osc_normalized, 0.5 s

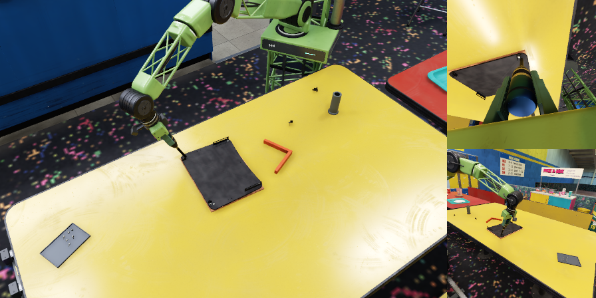R 1014 -182 902, -29 23 -93, -62 -79 0, 36. Base. Camera 1854 471 1971, -61 -30 -73, -42 91 -3

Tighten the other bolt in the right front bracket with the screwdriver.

[-0.010, -0.031, 0.034, 0.000, 0.000, 0.000, 1.00, 0.000, 0.000, 0.000]
